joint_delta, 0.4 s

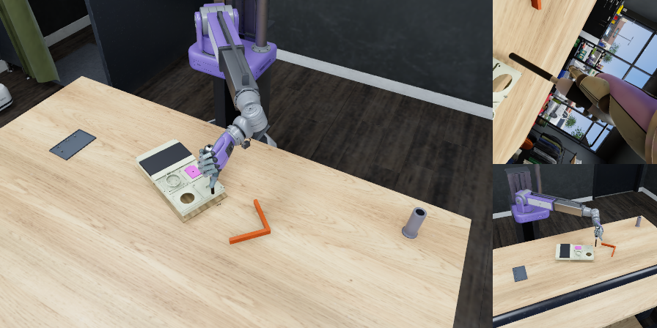R joints -41 92 247 -71 -61 -5, 794 380 210, 52 -81 -29, 83 56 -7, 0, tips 65 95 79, 21 43 86, 5 35 82, -11 34 78, -28 40 74. Torso joints 520. Base. Camera 1425 892 1021, -62 -33 -71, -48 88 1

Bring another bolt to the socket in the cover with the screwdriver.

R494500502501494502500t499499502i500499496m500500495r500499495l500499499 B500500500
